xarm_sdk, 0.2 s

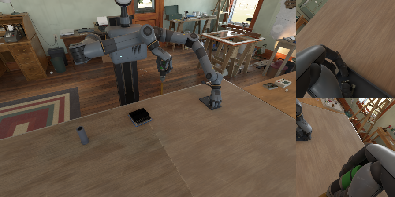R 515 83 350, 0 0 -100, 76 65 0, 26, tips 17 18 124, 25 60 125, 6 61 124, -14 42 56. L 587 468 2, 0 -1 -100, -91 42 0, 4, tips 17 -32 108, 25 -60 109, 6 -44 75, -13 -40 67. Base. Camera 1181 -288 722, -74 30 -60, 38 92 -2
right.set_servo_cartesian([514.7, 82.8, 349.7, 180.0, 0.2, 130.3])
right.set_gripper_position(235)
right.move_thumb(16.8, 17.7, 123.6)
right.move_index(24.7, 60.1, 125.3)
right.move_middle(5.6, 61.1, 124.4)
right.move_ring(-13.5, 42.4, 56.1)
left.set_servo_cartesian([586.9, 468.3, 2.5, -179.8, -0.4, -114.9])
left.set_gripper_position(32)
left.move_thumb(17.2, -32.1, 107.6)
left.move_index(25.2, -60.5, 108.9)
left.move_middle(5.6, -44.0, 74.9)
left.move_ring(-13.1, -40.4, 66.8)
base.move(0.0, 0.0, 0.0)

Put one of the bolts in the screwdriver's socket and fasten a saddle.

right.set_servo_cartesian([514.5, 82.9, 350.8, 180.0, 0.3, 130.3])
right.set_gripper_position(105)
right.move_thumb(19.5, 47.5, 115.6)
right.move_index(23.6, 47.9, 121.2)
right.move_middle(5.6, 45.2, 116.4)
right.move_ring(-13.4, 42.3, 56.4)
left.set_servo_cartesian([586.2, 468.5, 2.1, -179.8, -0.3, -114.9])
left.set_gripper_position(0)
left.move_thumb(17.1, -36.5, 107.6)
left.move_index(24.2, -55.5, 108.9)
left.move_middle(5.6, -44.1, 75.0)
left.move_ring(-13.2, -40.4, 66.9)
base.move(0.1, -0.1, 0.0)
